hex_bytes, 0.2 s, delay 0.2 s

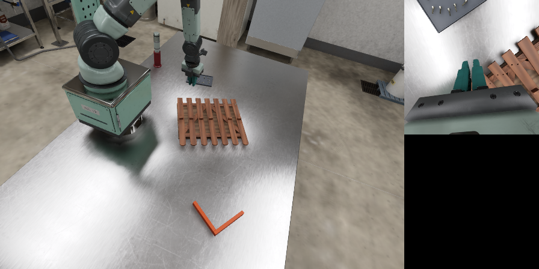R 35 687 943, 8 98 17, 90 0 -44, 10. Camera 773, 9 75 65, 99 -12 0

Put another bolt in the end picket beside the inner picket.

85F7E880D83E7D7637E55
